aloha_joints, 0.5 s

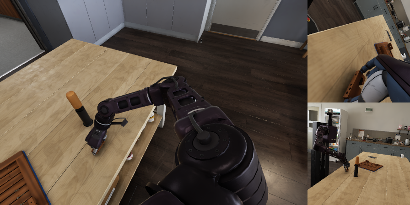R joints 52 46 -80 86 103 -48 -92, 457 -119 780, 25 8 -96, -32 95 -1, 37, tips 13 7 105, 12 76 106, 5 38 53, -8 36 47, -18 35 43. Torso joints 684. Base. Head -51 50. Camera 100 -62 1400, 41 -50 -77, -77 -63 0
[0.911, 0.804, -1.404, 1.507, 1.796, -0.839, -1.598, 0.46, 0.013, 0.007, 0.105, 0.012, 0.076, 0.106, 0.005, 0.038, 0.053, -0.008, 0.036, 0.047, -0.018, 0.035, 0.043, 0.684, 0.000, 0.000, 0.000, -0.886, 0.873]

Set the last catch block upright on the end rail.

[0.985, 0.875, -1.379, 1.642, 1.777, -0.892, -1.465, 0.28, 0.014, 0.019, 0.104, 0.013, 0.063, 0.106, 0.005, 0.038, 0.053, -0.009, 0.036, 0.047, -0.018, 0.035, 0.043, 0.684, 0.000, 0.000, 0.000, -0.885, 0.873]
